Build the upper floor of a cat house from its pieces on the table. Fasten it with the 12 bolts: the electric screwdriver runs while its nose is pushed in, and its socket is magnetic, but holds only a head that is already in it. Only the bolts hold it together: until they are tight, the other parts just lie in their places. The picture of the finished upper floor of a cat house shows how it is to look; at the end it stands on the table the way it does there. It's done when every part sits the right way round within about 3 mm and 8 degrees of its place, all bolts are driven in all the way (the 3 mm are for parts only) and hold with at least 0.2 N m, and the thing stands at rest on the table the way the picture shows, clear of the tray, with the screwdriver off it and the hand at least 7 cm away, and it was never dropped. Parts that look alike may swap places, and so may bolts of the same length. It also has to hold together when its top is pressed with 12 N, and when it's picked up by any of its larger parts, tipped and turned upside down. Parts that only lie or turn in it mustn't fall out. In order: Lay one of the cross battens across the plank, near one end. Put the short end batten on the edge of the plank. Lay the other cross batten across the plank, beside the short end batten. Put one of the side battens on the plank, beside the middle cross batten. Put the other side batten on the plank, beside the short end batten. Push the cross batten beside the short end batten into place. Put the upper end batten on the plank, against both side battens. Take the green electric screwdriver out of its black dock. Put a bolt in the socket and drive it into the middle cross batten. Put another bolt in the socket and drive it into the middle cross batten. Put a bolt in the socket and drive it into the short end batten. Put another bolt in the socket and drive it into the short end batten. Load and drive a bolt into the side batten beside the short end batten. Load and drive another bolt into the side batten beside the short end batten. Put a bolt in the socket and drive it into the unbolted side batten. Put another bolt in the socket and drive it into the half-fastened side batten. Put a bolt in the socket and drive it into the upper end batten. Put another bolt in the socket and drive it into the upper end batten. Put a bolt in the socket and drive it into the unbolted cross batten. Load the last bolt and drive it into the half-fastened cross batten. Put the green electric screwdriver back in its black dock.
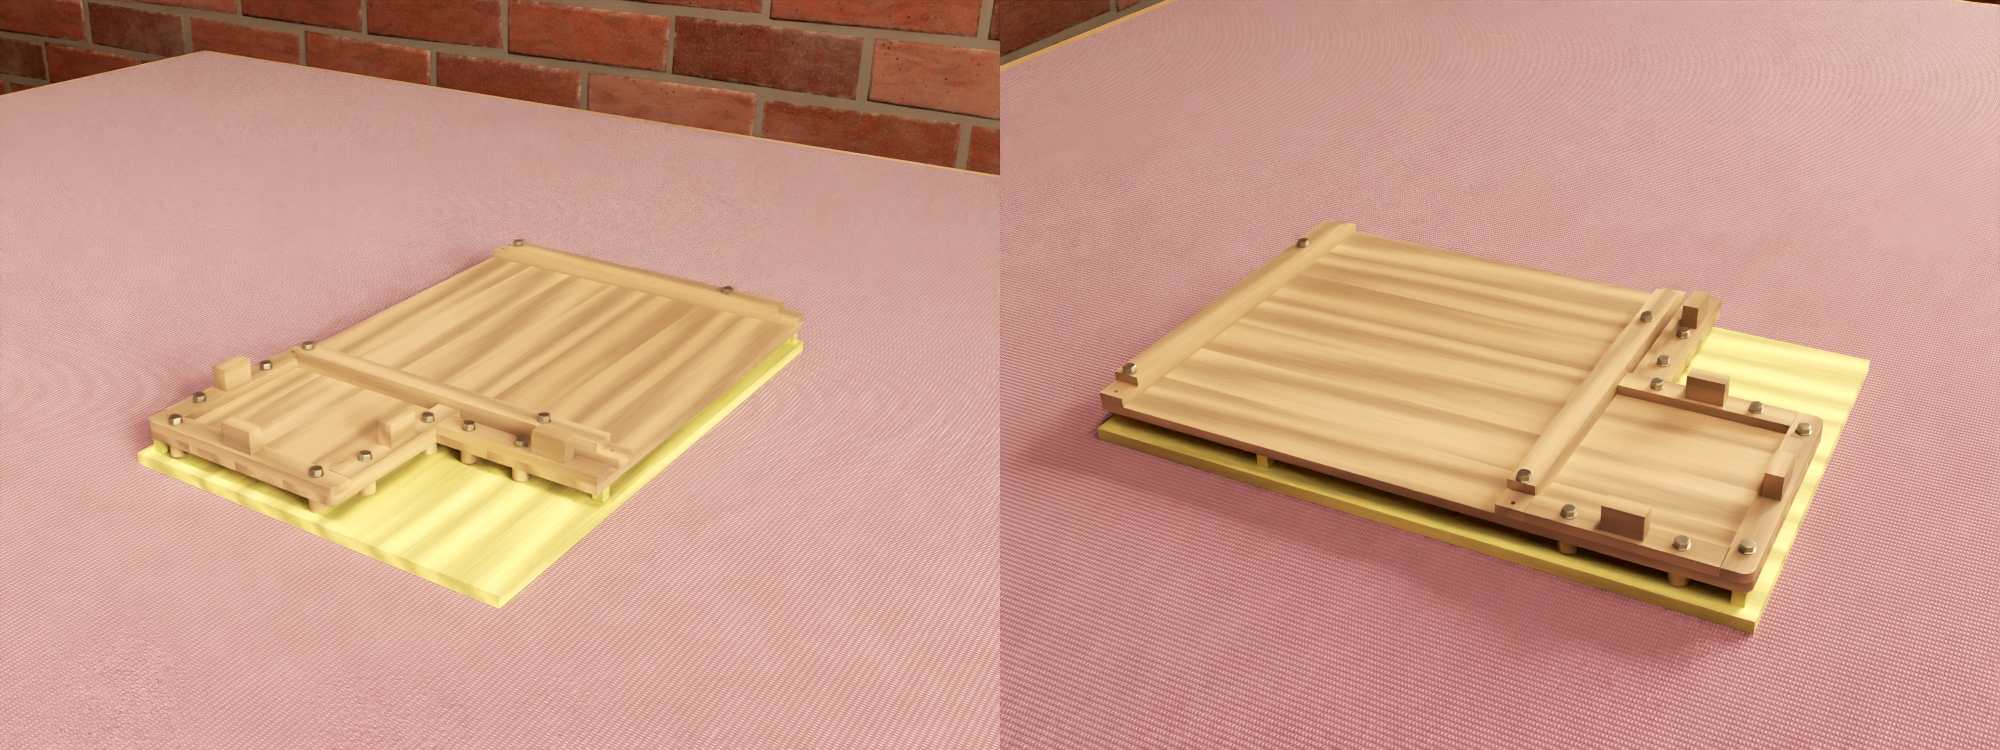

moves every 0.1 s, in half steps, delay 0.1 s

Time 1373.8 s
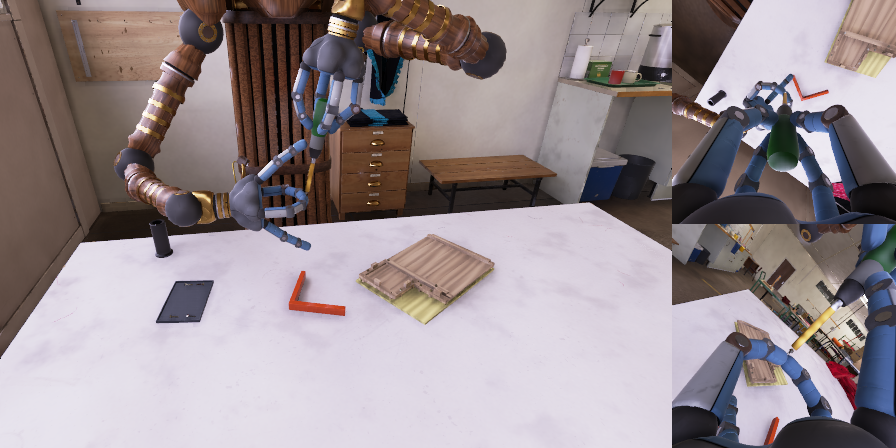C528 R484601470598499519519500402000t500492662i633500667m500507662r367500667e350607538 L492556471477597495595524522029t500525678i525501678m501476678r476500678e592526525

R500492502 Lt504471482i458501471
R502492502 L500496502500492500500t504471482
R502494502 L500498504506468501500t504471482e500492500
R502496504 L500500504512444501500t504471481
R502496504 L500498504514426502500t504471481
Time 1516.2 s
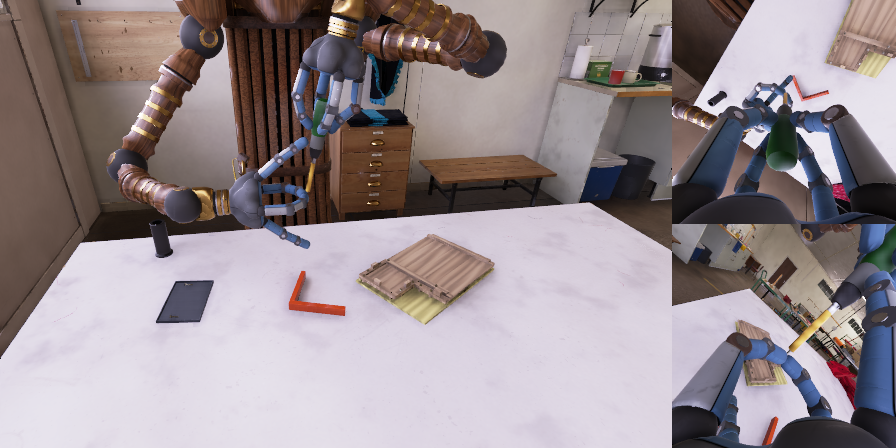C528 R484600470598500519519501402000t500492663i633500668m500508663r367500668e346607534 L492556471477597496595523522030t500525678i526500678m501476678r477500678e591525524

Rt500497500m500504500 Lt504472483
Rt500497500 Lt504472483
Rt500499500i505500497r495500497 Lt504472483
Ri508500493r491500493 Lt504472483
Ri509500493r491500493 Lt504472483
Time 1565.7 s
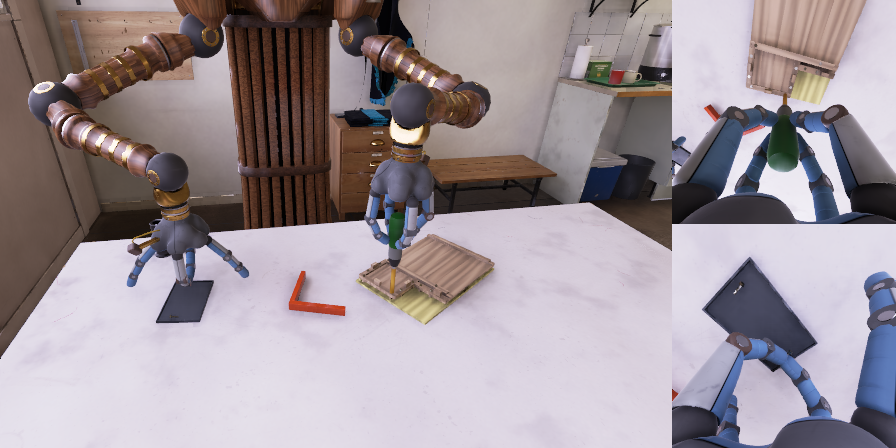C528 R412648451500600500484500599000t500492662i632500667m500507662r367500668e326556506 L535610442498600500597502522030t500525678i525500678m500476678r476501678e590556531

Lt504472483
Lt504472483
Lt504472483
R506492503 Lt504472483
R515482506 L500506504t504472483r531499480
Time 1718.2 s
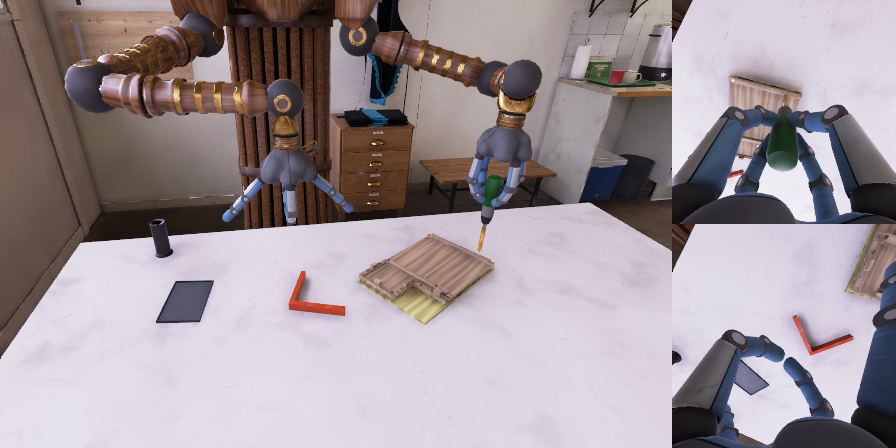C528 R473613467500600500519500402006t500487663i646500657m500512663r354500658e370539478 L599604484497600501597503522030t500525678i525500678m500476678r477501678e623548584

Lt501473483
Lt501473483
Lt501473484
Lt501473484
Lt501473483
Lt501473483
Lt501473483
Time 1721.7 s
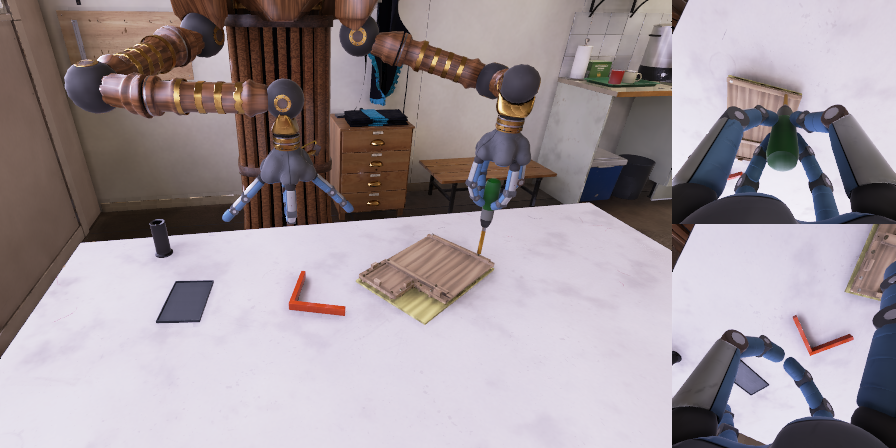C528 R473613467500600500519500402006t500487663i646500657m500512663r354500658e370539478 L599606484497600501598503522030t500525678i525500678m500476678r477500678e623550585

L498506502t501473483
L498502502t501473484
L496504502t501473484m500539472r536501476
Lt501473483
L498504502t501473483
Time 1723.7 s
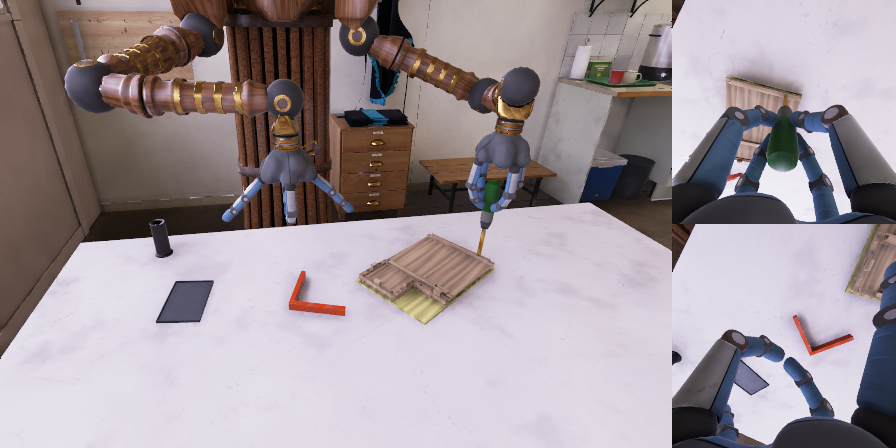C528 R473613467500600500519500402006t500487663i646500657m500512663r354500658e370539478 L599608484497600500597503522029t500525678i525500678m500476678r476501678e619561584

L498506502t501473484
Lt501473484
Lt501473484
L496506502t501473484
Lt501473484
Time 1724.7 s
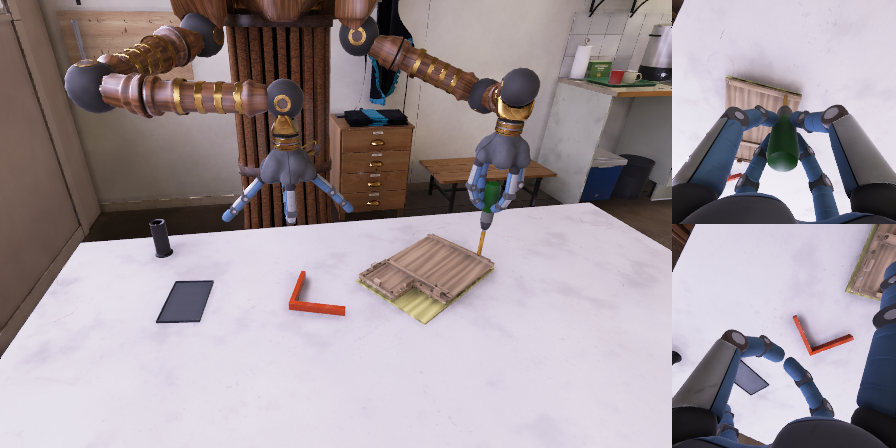C528 R473613467500600500519500402006t500487663i646500657m500512663r354500658e370539478 L599608484497600500597503522029t500525678i525500678m500476678r476501678e619561584

L496506500t501473484
Lt501473484
L496508502t501473484
Lt501473484r536500476
Lt501473484
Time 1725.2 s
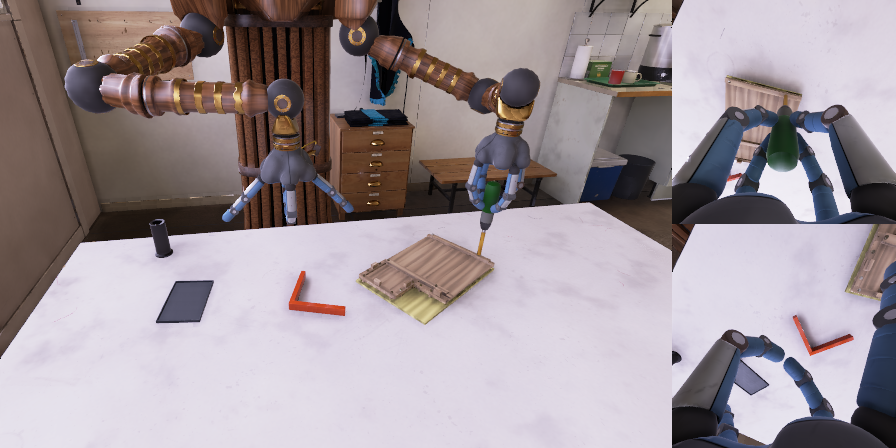C528 R473613467500600500519500402006t500487663i646500657m500512663r354500658e370539478 L599608484497600501597503522029t500525678i525500678m500476678r476501678e619561584

Lt501473484
Lt501473484
Lt501473484
Lt501473484i458500470
Lt501473484
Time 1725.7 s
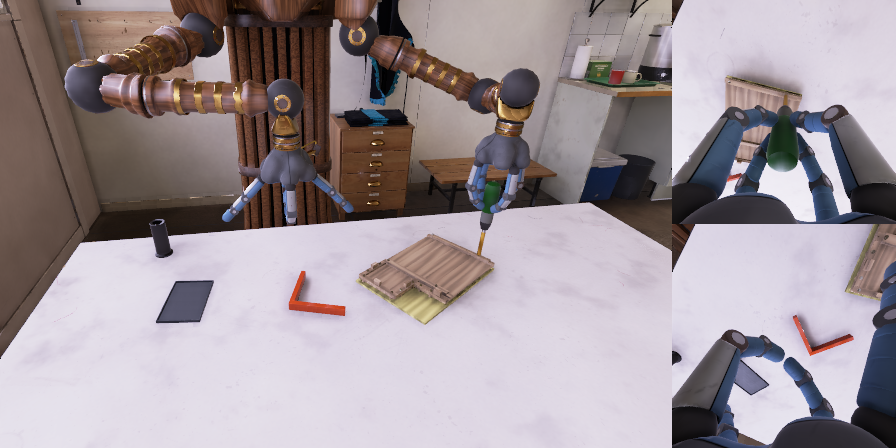C528 R473613467500600500519500402006t500487663i646500657m500512663r354500658e370539478 L599609484497600501597503522029t500525678i525500678m500476678r476501678e619562584

Lt501473483
Lt501473483
Lt501473484
Lt501473484
L498508502t501473484
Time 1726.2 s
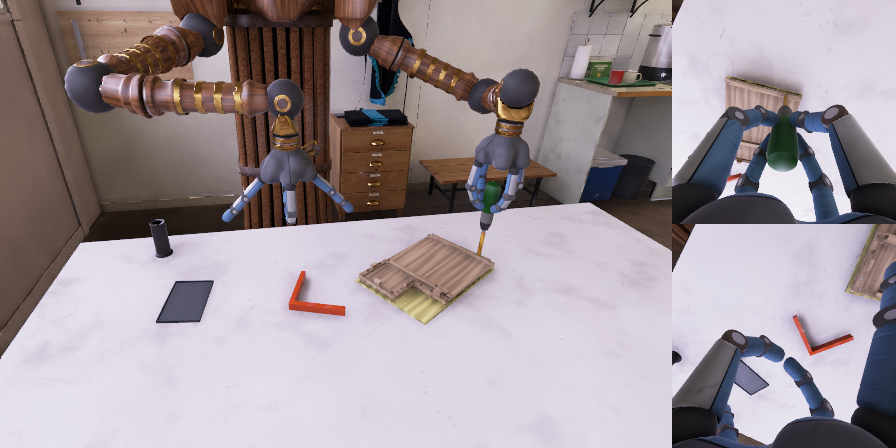C528 R473613467500600500519500402006t500487663i646500657m500512663r354500658e370539478 L599609484497600501597503522029t500525678i525500678m500476678r476500678e619562584

Lt501473483
Lt501473483
L496506500t501473484
Lt501473484
Lt501473484
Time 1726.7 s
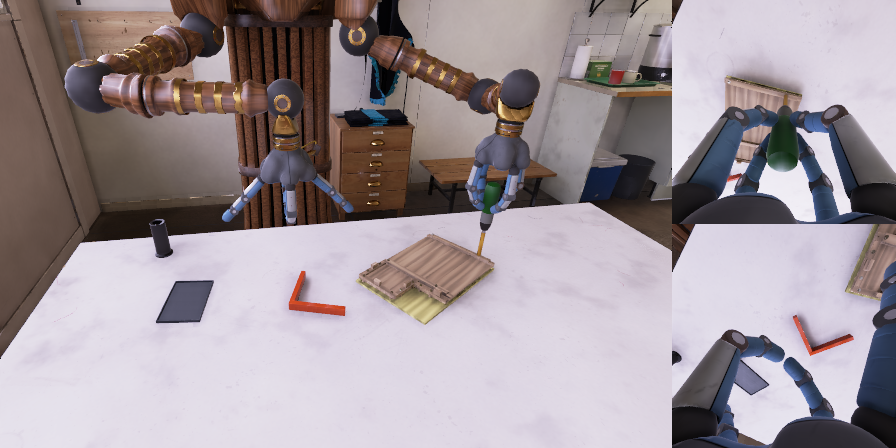C528 R473613467500600500519500402006t500487663i646500657m500512663r354500658e370539478 L599609484497600500597503522029t500525678i525500678m500476678r476500678e619562584

Lt501473483i458499470
Lt501473483
Lt501473483
Lt501473484
Lt501473484
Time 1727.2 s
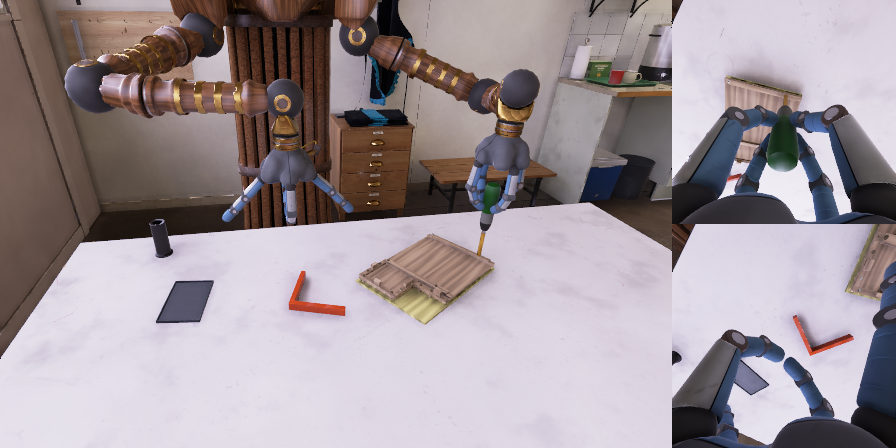C528 R473613467500600500519500402006t500487663i646500657m500512663r354500658e370539478 L599609483497600501597503522029t500525678i525500678m500476678r476500678e618562584

Lt501473484
Lt501473483
Lt501473483
Lt501473483
Lt501473483i461505471m509539472r538494475
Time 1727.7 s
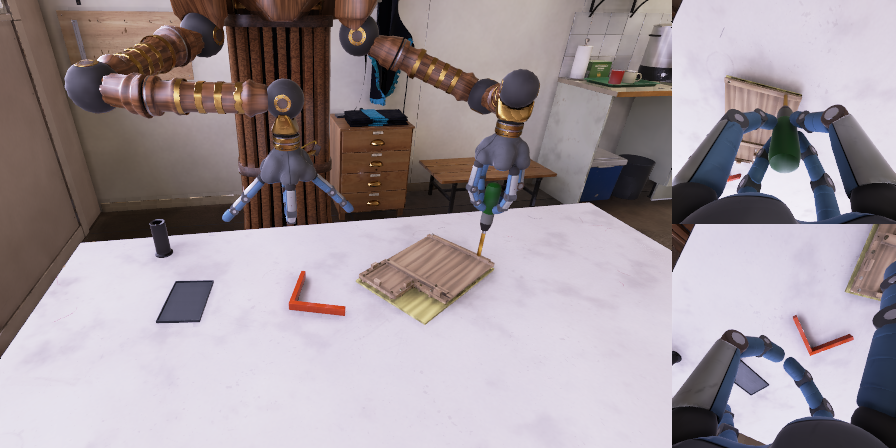C528 R473613467500600500519500402006t500487663i646500657m500512663r354500658e370539478 L599609483497600500597503523028t500525678i521492677m490476677r475508678e618562584

Lt500474484i464514473m518538474r538486476
Li466517473m521538473r538483475
L496504502502502502500m519538473
Li462514471
Li458510470m509539473r535489476
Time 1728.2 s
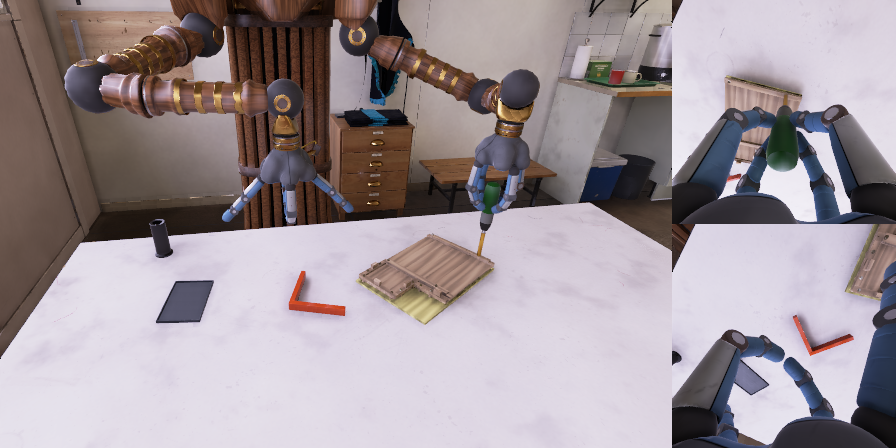C528 R473613467500600500519500402006t500487663i646500657m500512663r354500658e370539478 L599609484497600501597503522029t500525678i526498678m500476677r478502677e618562584

Lm503539473r532493478
Li454505469m499539473r530495480
hold
Li454504468
hold
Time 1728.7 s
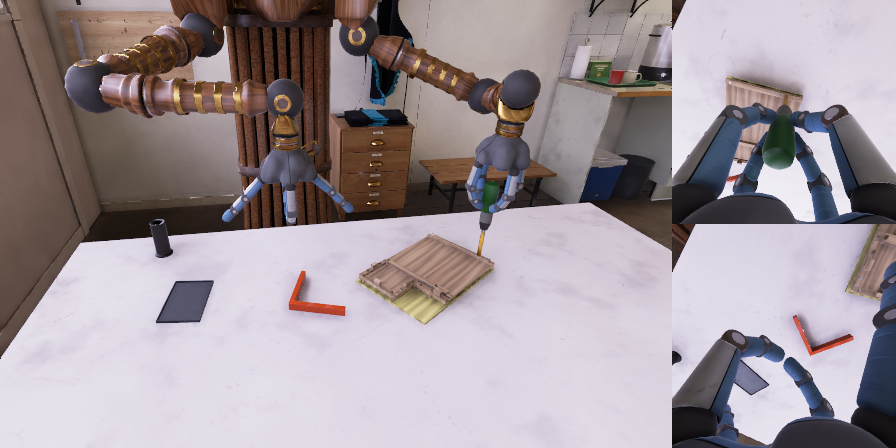C528 R473613467500600500519500402006t500487663i646500657m500512663r354500658e370539478 L599609484497600502597503522029t500525678i528501679m505476677r480500676e618561583

Lt501473483
Lt501473483m499539473
Lt501473484
Lt501473484
Lt501473484m498539473r529496480
Lt501473483
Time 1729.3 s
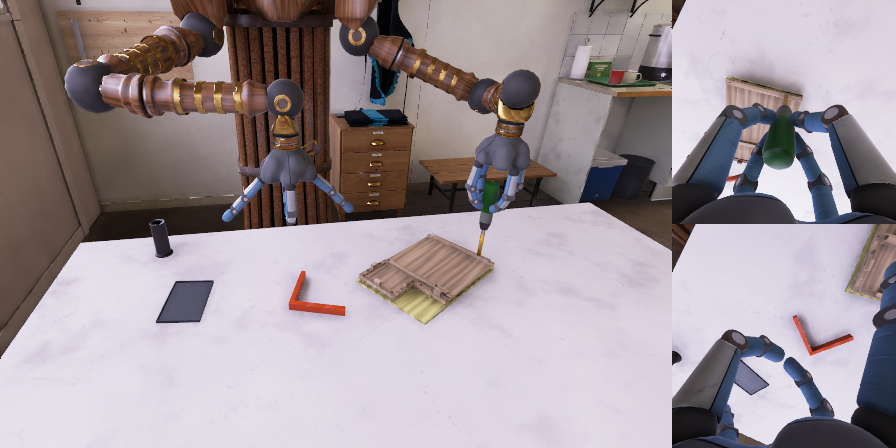C528 R473613467500600500519500402006t500487663i646500657m500512663r354500658e370539478 L599609484497600502597503522029t500525678i528500679m504476678r480500677e618561583

Lt501473483
Lt501473483r530495480
Lt502473483
Lt502473483
Lt502473483i454505467r529495480
Lt502473483
Lt502473483
Lt502473483m498539473r529495481
Lt502473483
Lt502473483
Lt502473483r529494481
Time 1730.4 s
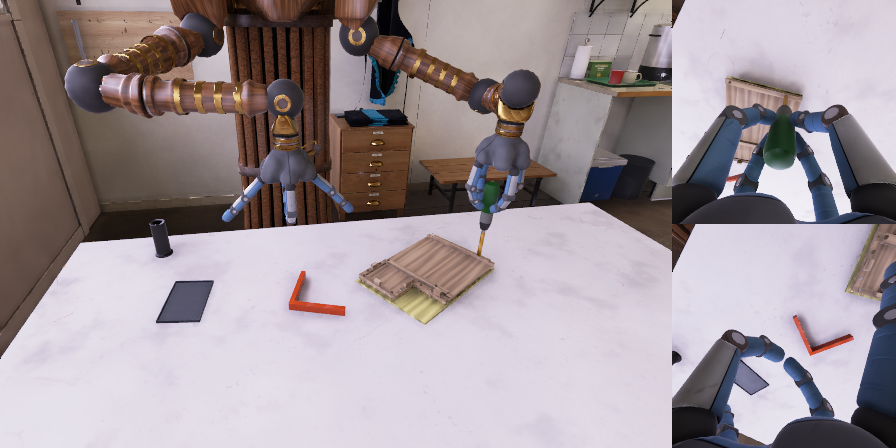C528 R473613467500600500519500402006t500487663i646500657m500512663r354500658e370539478 L599609483497600501598503522029t500525678i528500679m503476678r479501677e618562583

Lt502473483
Lt502473483
Lt502473483m498539473r528494481
Lt502473483i454505467
Lt503473483
Lt503473483r528494482
Lt503473483
Lt503473483m498539473
R496500500 Lt503473483
R486500498 L496504502t503473483e504492498
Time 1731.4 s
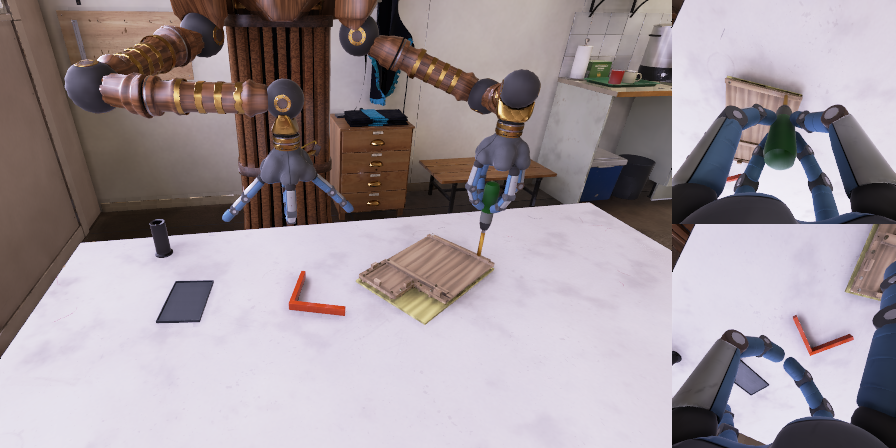C528 R473613467500600500519500402006t500487663i646500657m500512663r354500658e370539478 L599609483497600501598503522029t500525678i528499678m502476678r479501677e618562583

R469498495 L498502502t503473483e508484501
R445498490 L506500503499500506500t503473483i454506467e509484505
R426500486 L515500504497500512500t503473483m498539473r527493482e505488513
R416500483 L525500507496500519500t503473483
R409500480 L535502508495500525500t503473483
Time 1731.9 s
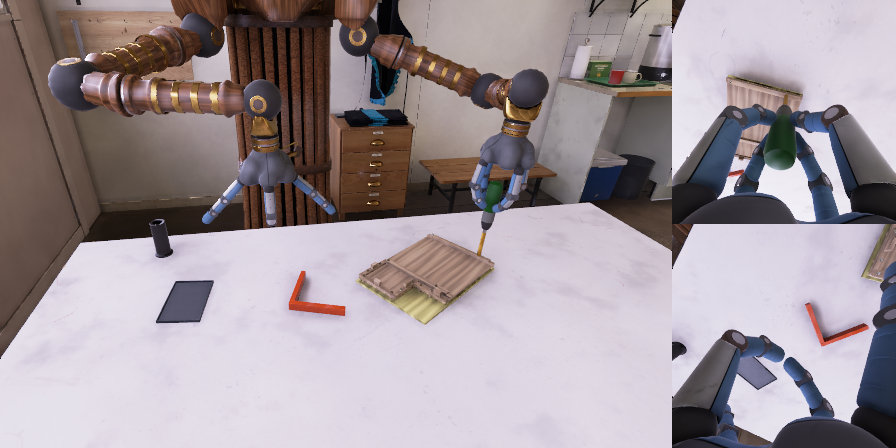C528 R460613464500600500520500402006t500487663i646500657m500512663r354500658e359539481 L601608484490600500597509522029t500525678i527499678m502476678r479501677e620558585

R404502482e423496536 L541508510493498529500t503473483r527493483
R402500484 L543510511493498531500t503473483
R398498485 L542514514493500531500t503473483
R396496485e427490548 L537516512493500529500t503473483i454506466
R395498481 L531512509495500525500t503473483
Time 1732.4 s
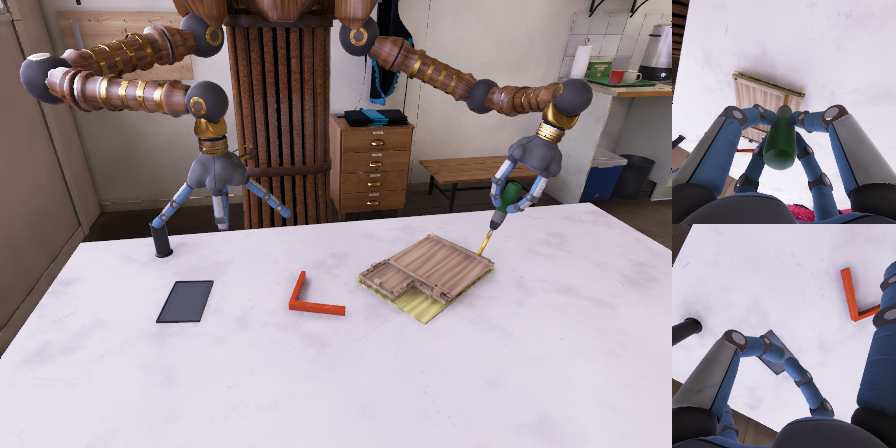C528 R436614459500600500520500402006t500487663i646500657m500512663r354500658e337538493 L611610486466594495592535521029t500525678i527499678m502476678r479501677e619563591

R395500479e437490549 L525506507496500521500t503473483
R397498481 L513494505497498512500t503473483i454507466e501496492
R402494484 L502476504501500506500t503473483m498539472r526492483
R402496484 L492454505500500502500t504473483e512470499
R400500485 L480440504t504473483e519454506
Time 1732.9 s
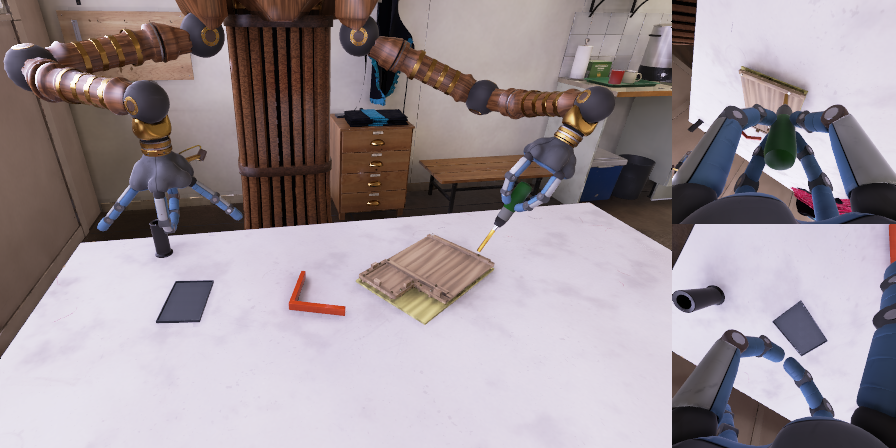C528 R405613453500600500520500402006t500487663i646500657m500512663r354500658e318535508 L617609487451587493584550520029t500525678i527499678m501476678r479501677e619564591

R396500483 L470426501t504473483
R394504483e463494548 L460418498t504473483e511462493
R398506483 L447418498t504473483r526492484e513460493
R399502481 L442420500500500500500t504473483e518442498
R402500482 L432436503502502500500t504473483e514450497
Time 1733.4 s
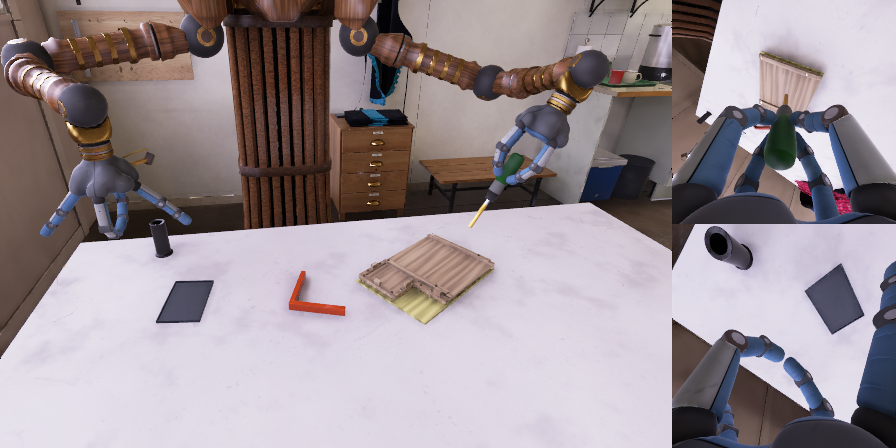C528 R376614448501600501520500402006t500487663i646500657m500512663r354500658e306533523 L606588487452587492585549520029t500525678i527499678m501476678r479501677e623553593

R402498484 L420452504504502498500t504473483i454507466
R400496485e481492530 L408474502504502498500t504473483e500492480
R398496483 L401488500504502498500t504473483
R400496485e486492524 L398496503506502497500t504473483e495498468
R404496486 L396498503506502497500t504473483
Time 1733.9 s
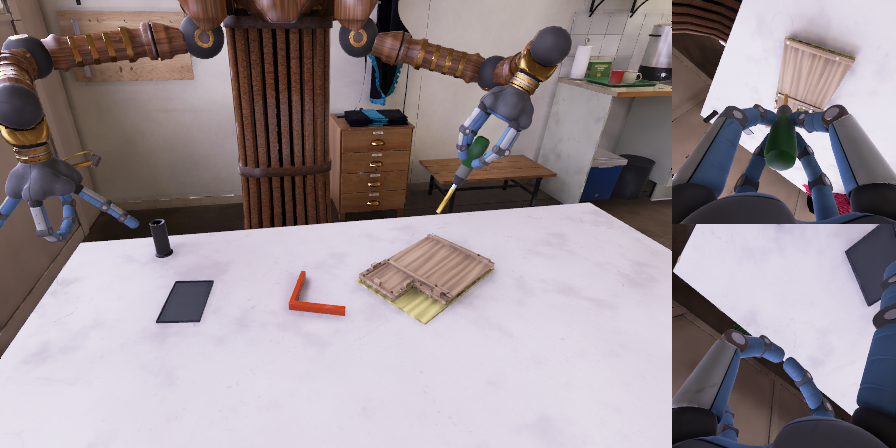C528 R348613443501600501520500402006t500487663i646500657m500512663r354500658e300532534 L582580487455589496587545521030t500525678i527499678m501476678r478501677e625546591

R410498485 L394498503506502497500t504473483r525491484e491496457
R422502486 L394498503506502495500t504473483
R445502490 L392498503506502495500t504473483e488492443
R467502495e502496498 L390500502506502495500t504473483
R488498497 L390500504504502496500t504473483
